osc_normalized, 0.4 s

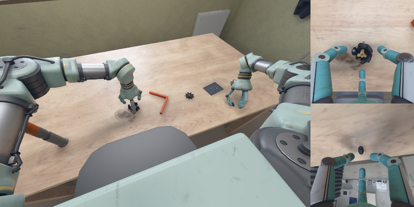R 284 -608 791, -57 24 -79, -70 -65 31, 44, tips 0 -30 146, 26 15 147, -26 15 147. L 481 -23 809, 0 1 -100, 49 -87 -1, 83, tips 0 50 147, 43 -25 146, -43 -25 146. Base. Camera 94 -27 1331, 54 -19 -82, -33 -94 0

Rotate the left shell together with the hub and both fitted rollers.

[0.000, 0.000, 0.000, 0.000, 0.000, 0.000, 0.38, 0.000, 0.000, 0.000, 0.000, 0.000, 0.000, 0.000, 0.000, 0.000, -0.002, 0.001, -0.077, 0.000, 0.000, 0.000, -0.17, 0.000, 0.000, 0.000, 0.000, 0.000, 0.000, 0.000, 0.000, 0.000, 0.000, 0.000, 0.000]
